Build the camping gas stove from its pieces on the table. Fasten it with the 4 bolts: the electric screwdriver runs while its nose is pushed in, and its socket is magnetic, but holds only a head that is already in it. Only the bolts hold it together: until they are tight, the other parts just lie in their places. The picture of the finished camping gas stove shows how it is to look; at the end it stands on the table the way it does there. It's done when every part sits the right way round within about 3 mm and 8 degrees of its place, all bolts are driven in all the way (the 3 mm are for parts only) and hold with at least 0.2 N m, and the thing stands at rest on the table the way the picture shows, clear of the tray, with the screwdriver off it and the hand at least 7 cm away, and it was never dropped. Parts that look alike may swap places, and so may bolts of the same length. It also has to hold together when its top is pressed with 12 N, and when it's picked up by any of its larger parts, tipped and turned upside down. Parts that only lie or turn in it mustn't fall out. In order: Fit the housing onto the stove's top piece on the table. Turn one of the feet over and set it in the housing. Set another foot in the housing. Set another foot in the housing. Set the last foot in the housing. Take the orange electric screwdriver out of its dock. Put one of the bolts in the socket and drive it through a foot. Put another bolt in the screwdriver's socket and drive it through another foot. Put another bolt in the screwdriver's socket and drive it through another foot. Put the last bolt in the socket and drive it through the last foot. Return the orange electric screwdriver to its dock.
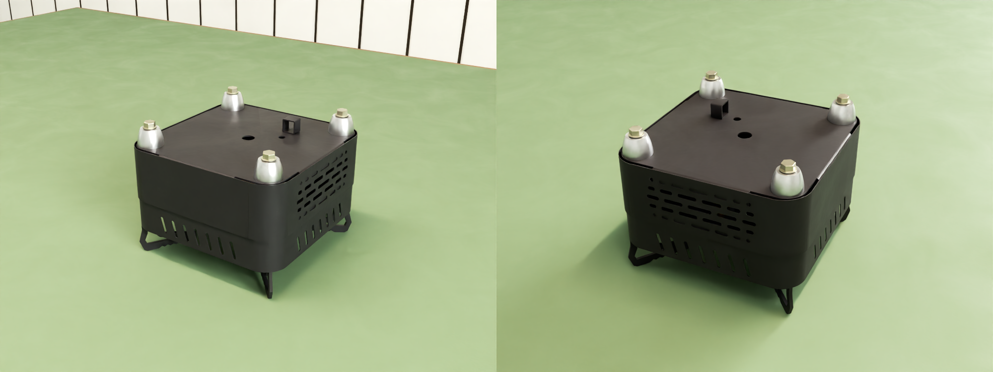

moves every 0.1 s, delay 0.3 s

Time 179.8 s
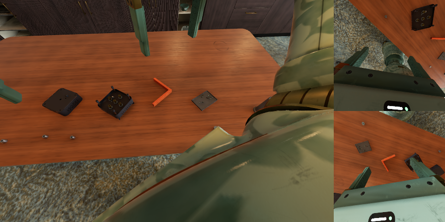C560 R502533311498600501418499442110e567501335 L424537270502600499583499555110e386495209 E466560

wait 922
E511500
E537500
E572500
E604500
E626500
E631500
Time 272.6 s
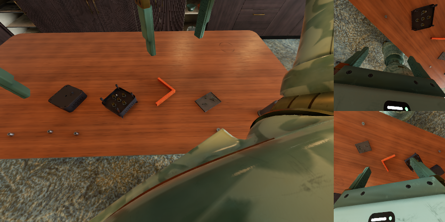C560 R507533314498600501416499446110e573501335 L427537276502600499586499552110e387494217 E472560

E620500
E593500
E557500
hold
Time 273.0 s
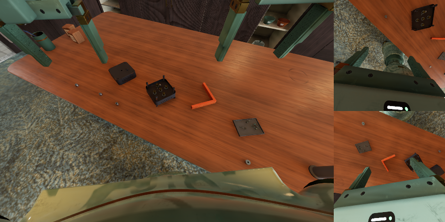C560 R537536298498600502400499490110e605504287 L448540301501600498600499507110e386497266 E503560

hold
hold
hold
hold
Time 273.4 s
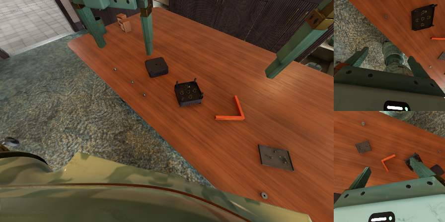C560 R559535283499600502403499522110e620503250 L476539313500600498597499475110e405497300 E514560

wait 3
B500501497
B500503488
B500507474
R500500499 B499512460
B499515447
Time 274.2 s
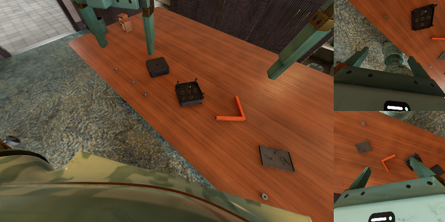C560 R560535282499600502403499524110e620503249 L477539314500600498596499474110e406497301 E514560

R499499499 L499499499 B500518436
B500520429
B500521425
B500521425
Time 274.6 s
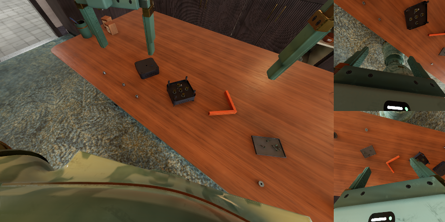C560 R561535279499600502404499528110e620503243 L480539315500600498595499469110e409497306 E514560

B500521427
B500519433
B500517441
B499513453
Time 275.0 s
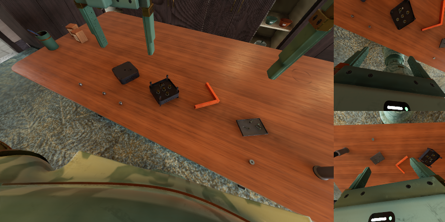C560 R561535279499600502404499528110e620503243 L480539315500600498595499469110e409497306 E514560

B499509466
B500505481
hold
hold
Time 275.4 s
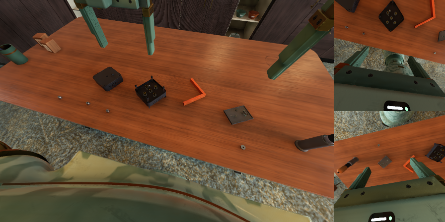C561 R561534281499600502403499525110e621502248 L479538314500600498596499472110e408495302 E514560

hold
hold
hold
hold
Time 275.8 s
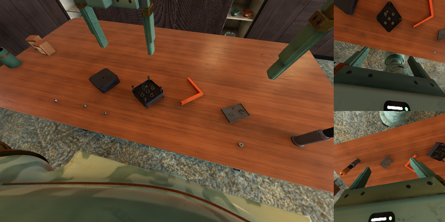C560 R556536282499600502403499523110e617504249 L473540313500600498597499474110e403497301 E514560

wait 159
L500500500500500500496
L496504503500501500500
L491509508500502500491
L484516516500504500500
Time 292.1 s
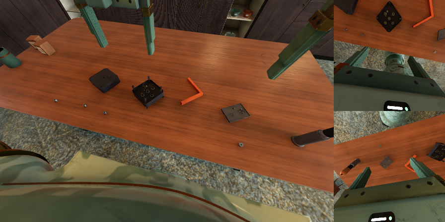C560 R556536282499600502403499523110e617504249 L473540313500600498597499474110e403497301 E514560

L478522523500505500490
L473527528500506500500
L471530530501507500490
L470531531501507500500
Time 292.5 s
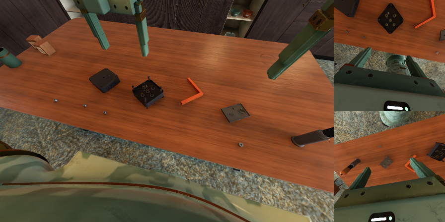C560 R558534283499600502403499523110e619502251 L471543320500600498596499470087e400502303 E514560

L470532531501507500490
L470532531500507500500
L470532531500507500489
L470531531501507500500
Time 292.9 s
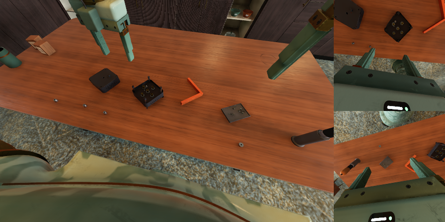C560 R556536282499600502403499523110e617504249 L458556329500600498593499462077e392513302 E514560

L469531531501507501490
L469531531501507501500
L469531531501507500490
L469531531501507500500
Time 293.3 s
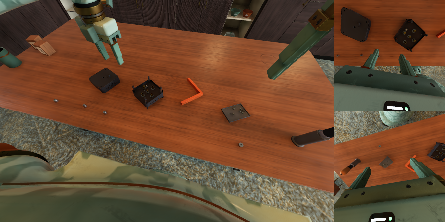C560 R556536282499600502403499523110e617504249 L444571344500600497588498452047e386526301 E514560

L469531532501507500491
L471530531501507500500
L473528529501507500497
L479521523502505500500
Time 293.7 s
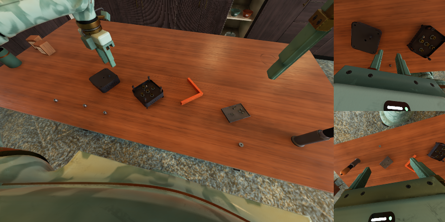C560 R556536282499600502403499523110e617504249 L431585357500600497582499443027e386534301 E514560

L486514517502504500500
L492507509
L498502504
hold
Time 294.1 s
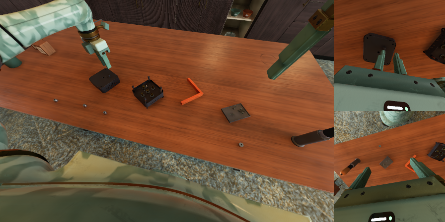C560 R556536282499600502403499523110e617504249 L420595367500600497577498436025e389539303 E514560

hold
hold
hold
hold
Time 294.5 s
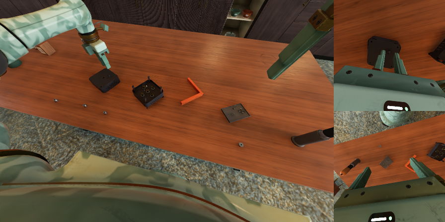C560 R556536282499600502403499523110e617504249 L419597369500600498576499435025e389540304 E514560

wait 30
L499503498
L497509496
L496516494
L495521493
L496521493500500500496
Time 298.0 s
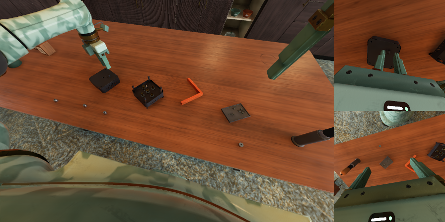C560 R556536282499600502403499523110e617504249 L419598369500600498576499435025e388540303 E514560

L498518495
L499514497
L500511499
L500507500
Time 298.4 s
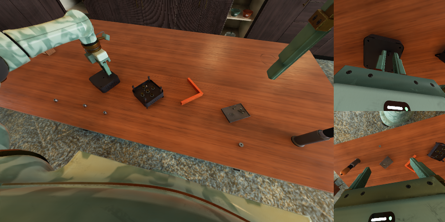C560 R556536282499600502403499523110e617504249 L417606366500600498576499435021e387543302 E514560

hold
L500500499500499500503
L500499499500499500480
hold
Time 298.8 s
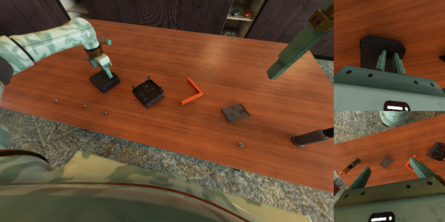C560 R556536282499600502403499523110e617504249 L417610366500600498576499435021e387545301 E514560

hold
hold
hold
hold
hold
